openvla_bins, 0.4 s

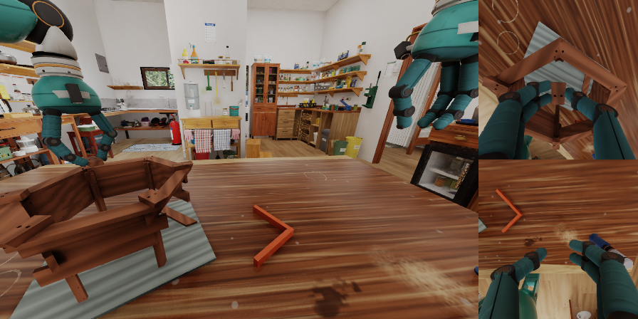R 305 -68 269, 0 94 35, 100 -2 7, 34, tips 0 -26 145, 12 25 147, -12 25 147. L -311 -7 333, 9 96 27, 52 -28 80, 17, tips 0 18 146, 12 -17 146, -12 -17 147. Base. Head -5 20. Camera 321, 0 -94 -34

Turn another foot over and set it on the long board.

128 128 128 128 128 128 69 128 128 128 128 128 128 128 128 128 128 128 128 128 128 128 5 128 128 128 128 128 128 128 128 128 128 128 128 128 128
